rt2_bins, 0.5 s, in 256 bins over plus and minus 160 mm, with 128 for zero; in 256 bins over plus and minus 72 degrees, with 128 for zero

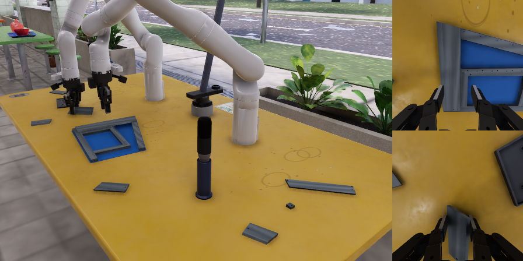R 464 -364 25, 3 2 -100, -69 -73 -4, 38. L 422 -94 101, -1 0 -100, 14 99 0, 51. Camera 914 1144 536, -56 -73 -39, -79 61 0

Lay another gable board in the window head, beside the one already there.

0 129 130 129 126 131 128 144 128 128 128 128 128 128 103
